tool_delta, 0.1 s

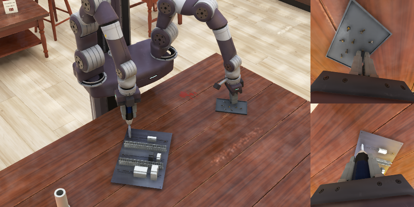R -102 1074 1225, 1 100 -1, 96 0 29, 33. L 386 1199 1477, 16 99 4, -26 0 97, 9. Base. Camera 1218, 0 64 77, 100 -1 0

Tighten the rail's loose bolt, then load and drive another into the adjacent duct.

R500500499500501500468 L501500502500500500501 B500500500
